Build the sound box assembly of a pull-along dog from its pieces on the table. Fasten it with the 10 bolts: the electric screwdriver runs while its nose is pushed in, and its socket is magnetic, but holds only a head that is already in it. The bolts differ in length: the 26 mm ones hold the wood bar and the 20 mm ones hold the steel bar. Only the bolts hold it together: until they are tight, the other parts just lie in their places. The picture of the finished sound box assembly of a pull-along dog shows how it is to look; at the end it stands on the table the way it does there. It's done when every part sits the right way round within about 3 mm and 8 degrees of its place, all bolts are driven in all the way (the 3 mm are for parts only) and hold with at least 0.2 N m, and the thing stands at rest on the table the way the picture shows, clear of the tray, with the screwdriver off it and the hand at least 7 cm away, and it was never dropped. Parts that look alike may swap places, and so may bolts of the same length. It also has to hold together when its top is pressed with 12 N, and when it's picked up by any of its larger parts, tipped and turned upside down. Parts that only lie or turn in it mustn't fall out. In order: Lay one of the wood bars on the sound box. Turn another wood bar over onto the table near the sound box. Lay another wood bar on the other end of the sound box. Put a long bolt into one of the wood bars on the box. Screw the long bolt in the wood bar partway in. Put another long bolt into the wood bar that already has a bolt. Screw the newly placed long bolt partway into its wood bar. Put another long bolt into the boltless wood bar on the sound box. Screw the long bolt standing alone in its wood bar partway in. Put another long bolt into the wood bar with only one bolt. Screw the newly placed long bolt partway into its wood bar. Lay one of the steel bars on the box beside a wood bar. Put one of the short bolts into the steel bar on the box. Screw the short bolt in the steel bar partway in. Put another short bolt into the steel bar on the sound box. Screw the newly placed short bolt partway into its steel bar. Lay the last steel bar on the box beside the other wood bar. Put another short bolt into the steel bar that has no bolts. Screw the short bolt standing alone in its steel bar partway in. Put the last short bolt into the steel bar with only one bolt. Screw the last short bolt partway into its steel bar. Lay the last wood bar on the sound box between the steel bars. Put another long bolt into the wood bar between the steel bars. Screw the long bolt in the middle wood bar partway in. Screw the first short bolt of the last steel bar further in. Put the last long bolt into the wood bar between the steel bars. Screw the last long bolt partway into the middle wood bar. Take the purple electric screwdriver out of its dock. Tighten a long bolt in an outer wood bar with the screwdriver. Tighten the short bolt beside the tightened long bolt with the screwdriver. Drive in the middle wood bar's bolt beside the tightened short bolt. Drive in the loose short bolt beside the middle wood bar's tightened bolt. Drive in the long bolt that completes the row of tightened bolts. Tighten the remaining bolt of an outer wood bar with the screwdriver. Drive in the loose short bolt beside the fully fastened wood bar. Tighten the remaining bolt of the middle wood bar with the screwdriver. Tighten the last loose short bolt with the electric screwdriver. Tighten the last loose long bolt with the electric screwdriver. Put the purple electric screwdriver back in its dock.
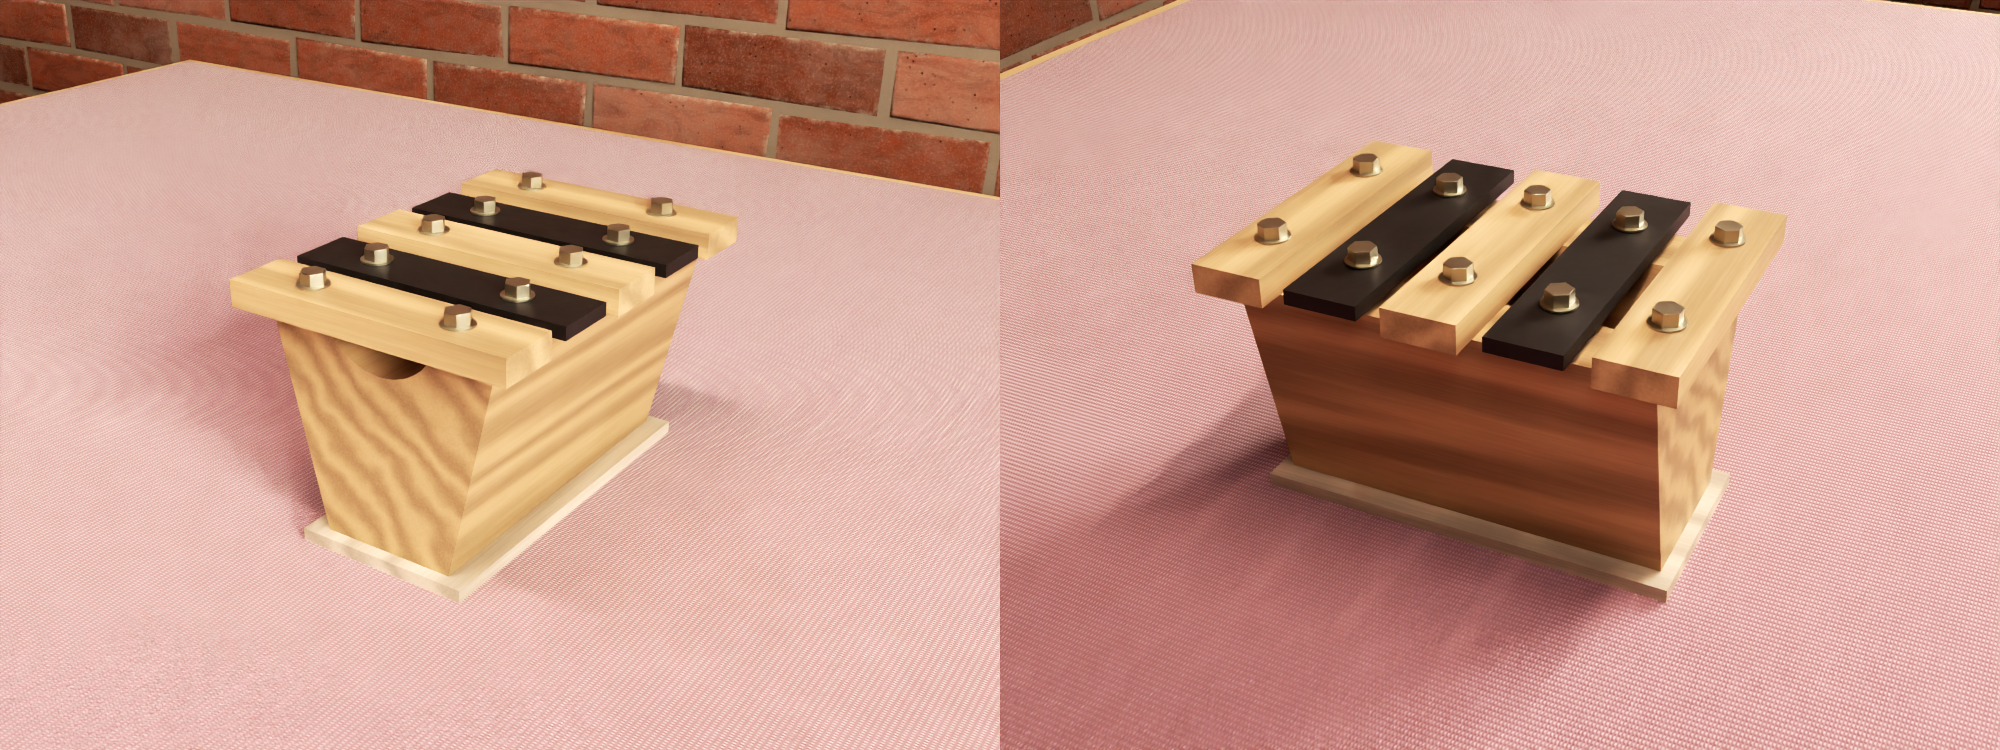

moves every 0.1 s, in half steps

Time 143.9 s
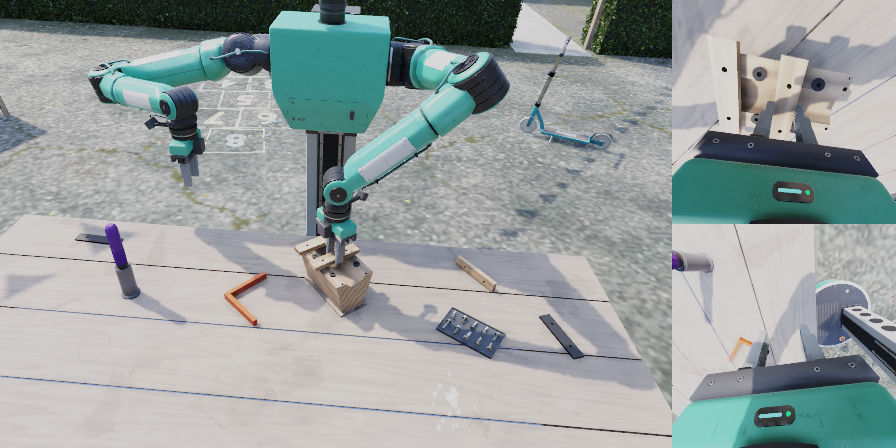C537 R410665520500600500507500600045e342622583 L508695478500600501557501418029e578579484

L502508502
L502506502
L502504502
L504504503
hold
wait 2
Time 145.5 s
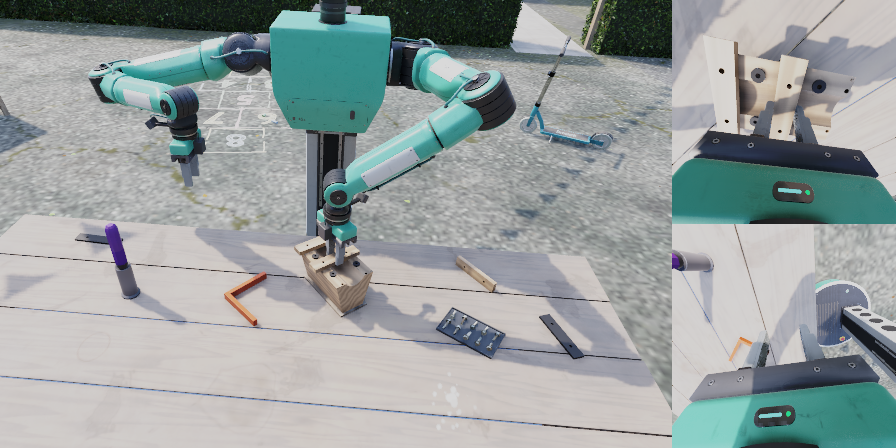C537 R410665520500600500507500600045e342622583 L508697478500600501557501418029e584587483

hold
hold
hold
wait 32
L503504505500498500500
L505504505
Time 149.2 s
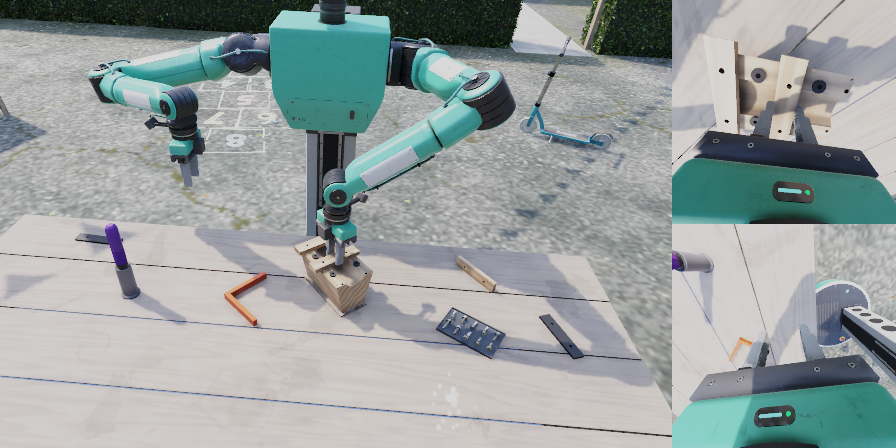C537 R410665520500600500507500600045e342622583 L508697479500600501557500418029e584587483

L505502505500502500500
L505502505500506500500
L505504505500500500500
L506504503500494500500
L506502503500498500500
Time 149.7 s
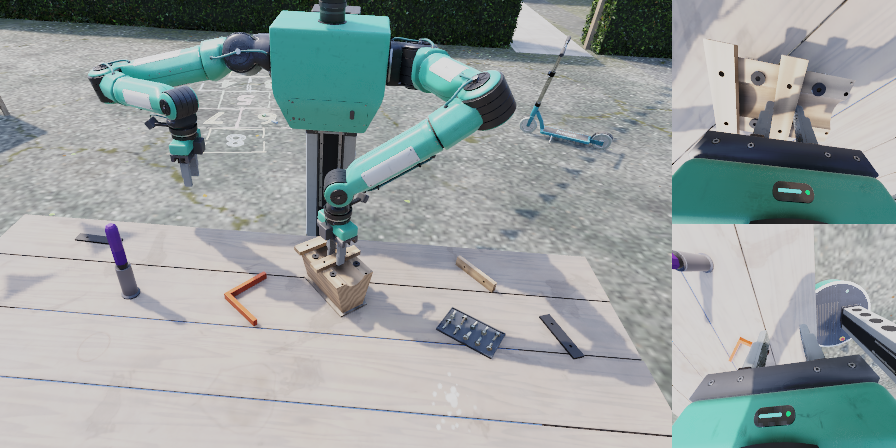C537 R410665520500600500507500600045e342622583 L509697479500600500557500418029e584587483

R502498502 L504500503500506500500
L504502503500502500500
L504502503500496500500
L504502503500500500500
L504502503500504500500
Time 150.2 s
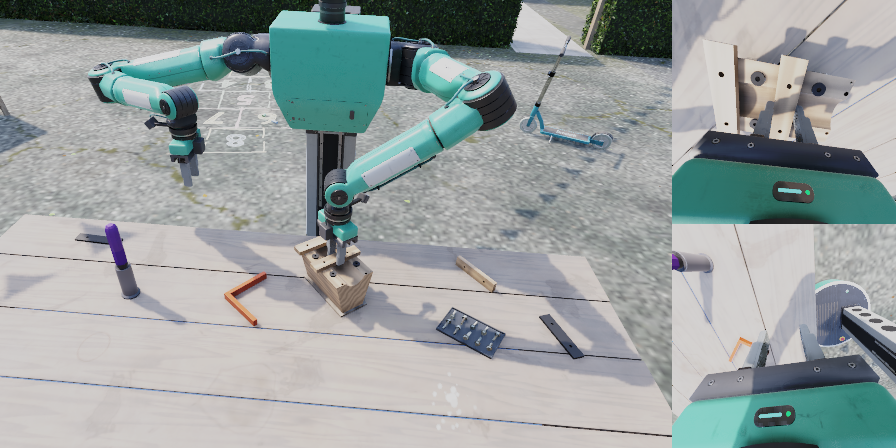C537 R410665520500600500507500600045e342622583 L509697479500600501556500417029e585588483

L504504503500502500500
L502504502500498500500
hold
L502502502
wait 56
L502498502
L502492502
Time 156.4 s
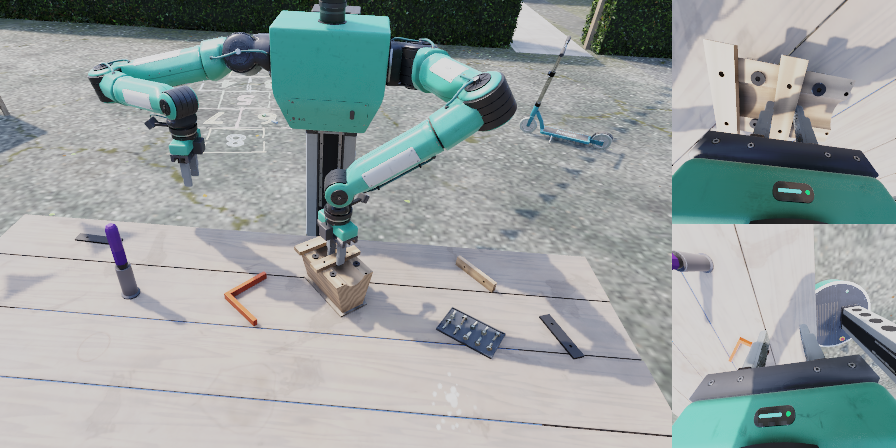C537 R410665520500600500507500600045e342622583 L509697479500600501557501418029e585588483

L504482503500498500500
L507468503500492500500
L522462512500482500500
L542460524500472500500
L565470535500460500500
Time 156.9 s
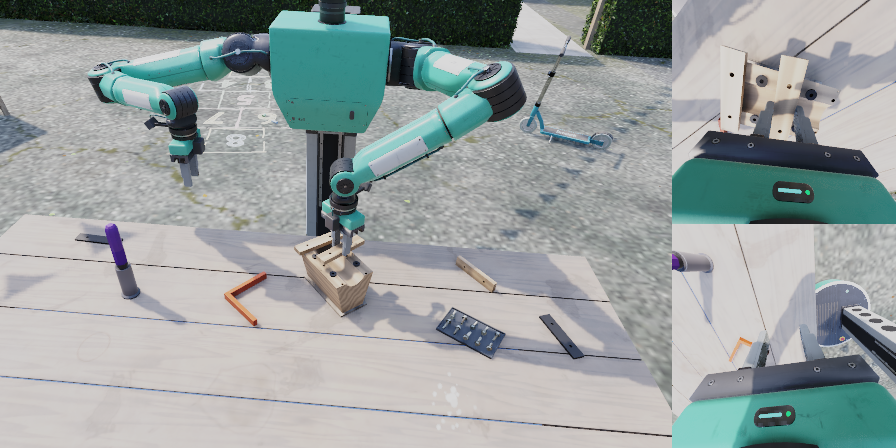C537 R410665520500600500507500600045e342622583 L514689482500600501567500426029e591582486

L582484542500452500500e588506529
L589502548500448500500e599530533
L589518546500446500500e602552540
L582534542500446500500e592560542
L572548538500450500500e581574544
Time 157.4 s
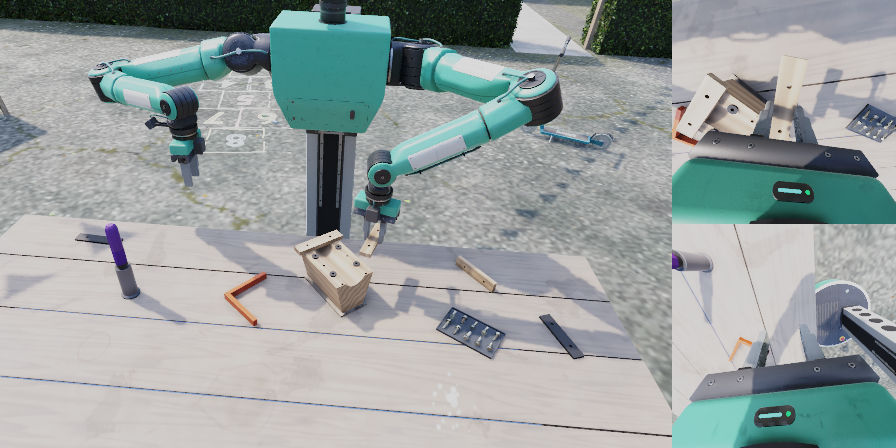C537 R410665520500600500507500600045e342622583 L536692493499600500594501466029e617590496

L564558537500456498500
L564570537500458498500e557566542
Re503502496 L555570533500464500500e554572545
L544562527500474500500
L531550520500482500500
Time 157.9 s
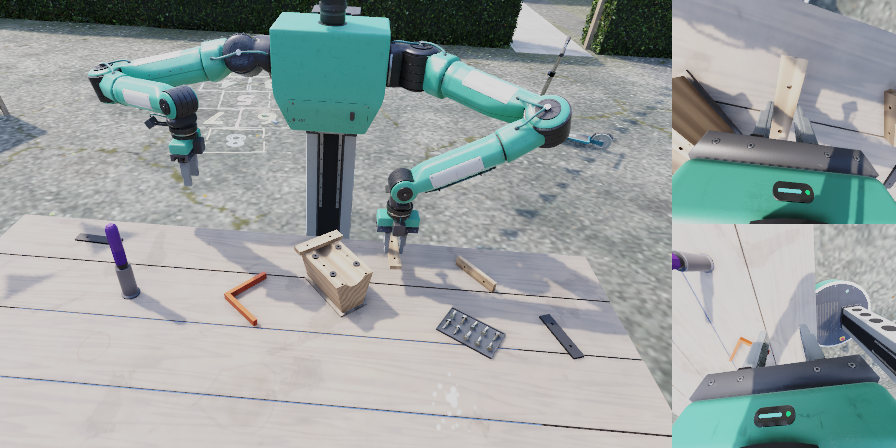C537 R410665520500600500507500600045e342622583 L551709501500600501600500501029e632608507

L516544513500488500500
L505534505498492500500
L504534503
L503534505
L501530504
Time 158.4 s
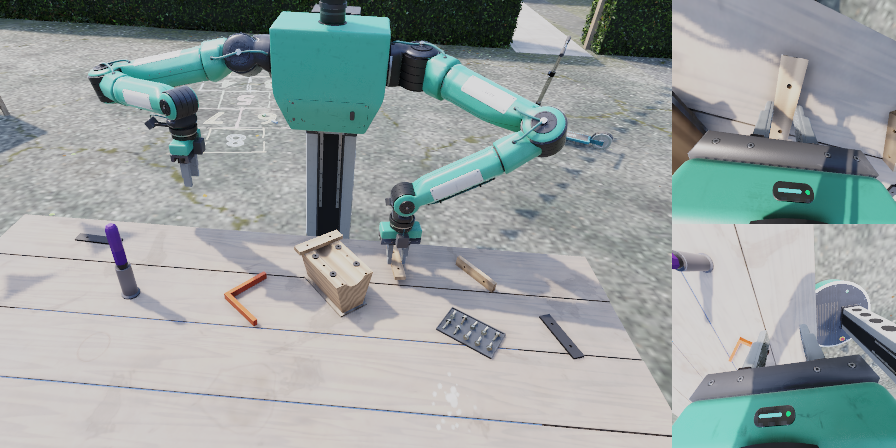C537 R410665520500600500507500600045e342622583 L554720503500600500600500508029e632616508

L500520502
L500508502
hold
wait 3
L502500502
L502504502
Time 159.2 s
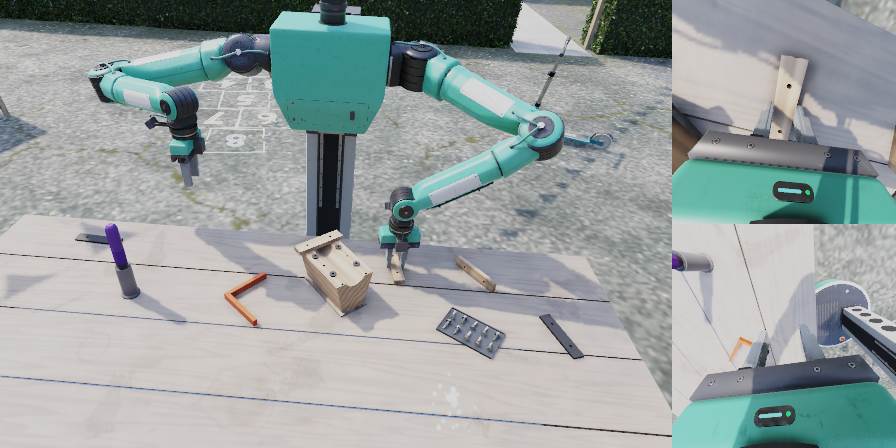C537 R410665520500600500507500600045e342622583 L554723503500600500600500507029e632617508

L500506500
L500508500
L502508502
L501508504
L502498502
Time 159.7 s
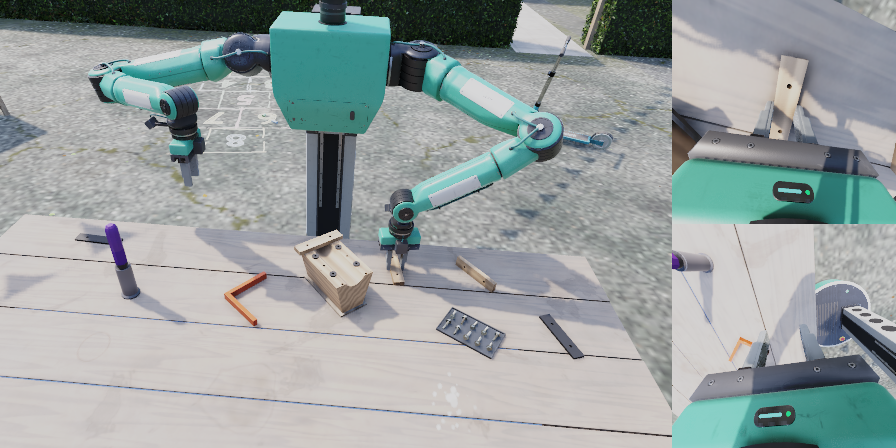C537 R410665520500600500507500600045e342622583 L554724503500600500600500507029e631618508

hold
hold
hold
hold
hold
L500500502500500500517
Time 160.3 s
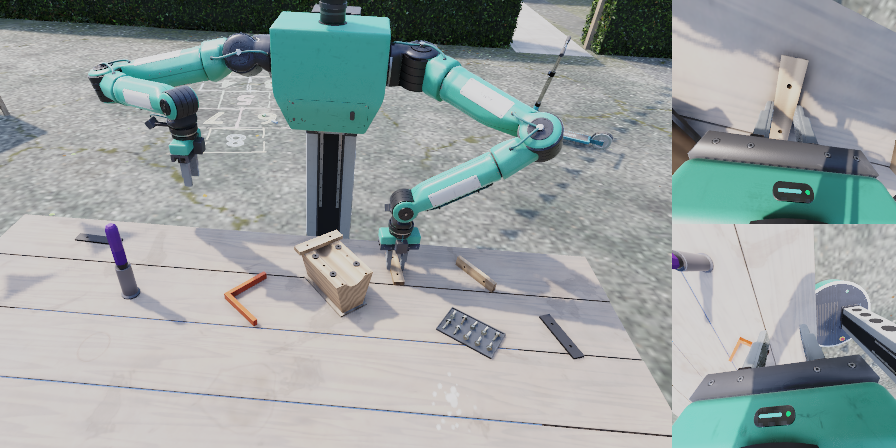C537 R410665520500600500507500600045e342622583 L554724503500600500600500507029e631618508

hold
hold
L502498502
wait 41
L500494502
L500486502
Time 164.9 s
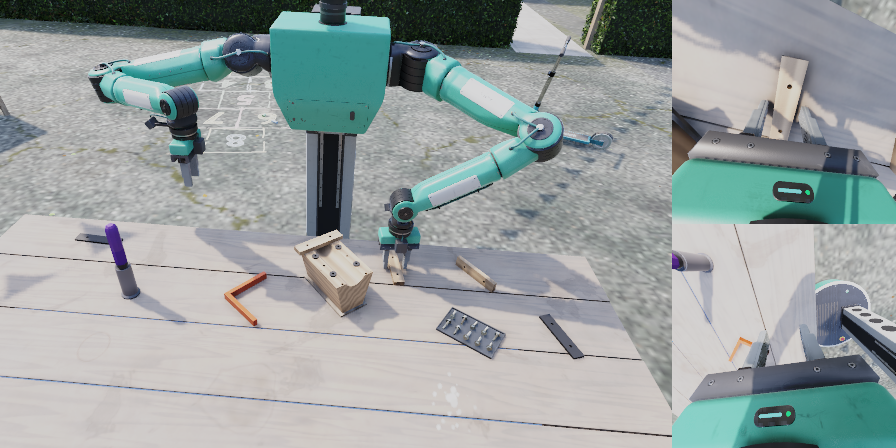C537 R410665520500600500507500600045e342622583 L553723503500600500600500507046e631618508

L504474501500498500500
L512464502500494500500
L528458501500490502500
L551460498500484500500e549464544
Re500504498 L575470500500480500500
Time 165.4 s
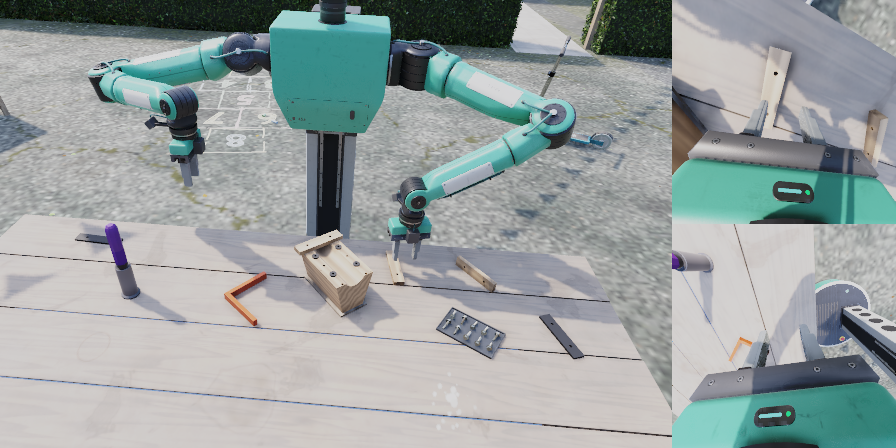C537 R410665520500600500507500600045e342621583 L561714503500600500599500517046e639612515

L594482500500478500494e574488592
L601486503502476500500
L599482503500474500491
L600486501500472500500
L598490500500474498500
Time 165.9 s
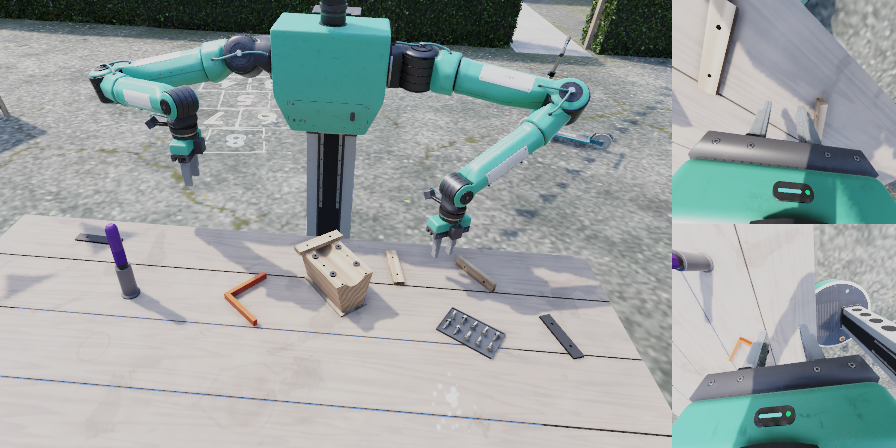C537 R410665520500600500507500600045e342623583 L588710503499600501592501540036e657608541

L592488497500474498500e528480577
Re500498498 L584490496500476500500
L572500497500480500500e515490548
L553512500500486500500
L525518499
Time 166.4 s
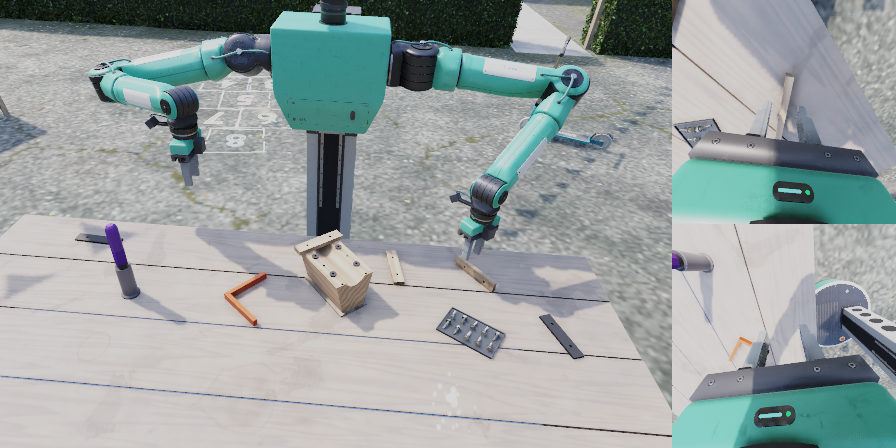C537 R410665520500600500507500600045e342622583 L607710502499600501583500556036e662605558

L506526503500498498500
L500516502
hold
hold
hold
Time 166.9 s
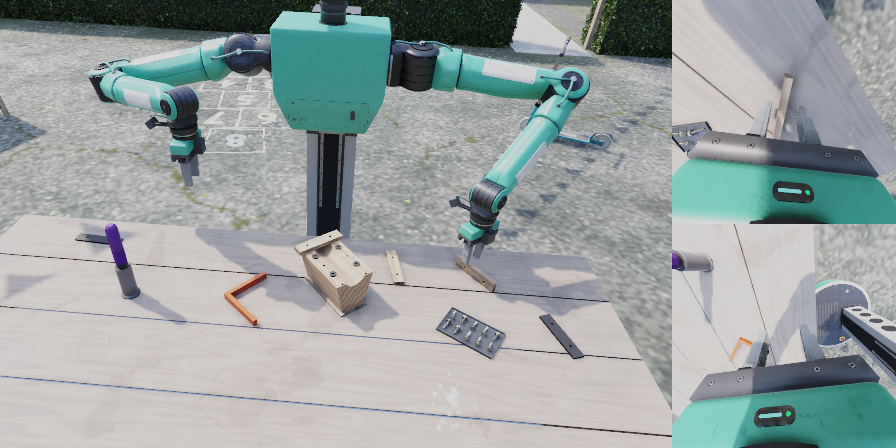C537 R410665520500600500507500600045e342622583 L607713502500600501583500556036e662606556

hold
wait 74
L500502500500500500492
L500512500
L500518500
L500518500
